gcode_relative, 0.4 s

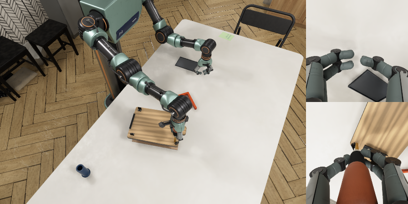R 675 -408 200, -2 0 -100, -74 68 2, 18, tips 0 -20 145, 12 15 146, -12 16 146. L 594 136 42, 0 0 -100, -75 -67 0, 11, tips 0 15 130, 12 -13 131, -12 -13 131. Base. Camera 838 -795 1088, -33 45 -83, 85 52 -5

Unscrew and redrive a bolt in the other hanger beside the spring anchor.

T1 G91 G1 X0.1 Y-0.2 Z1.5 A0.0 B0.1 C-1.7 S3.4
T2 G91 G1 X0.0 Y0.0 Z0.0 A0.0 B0.0 C0.0 S10.4
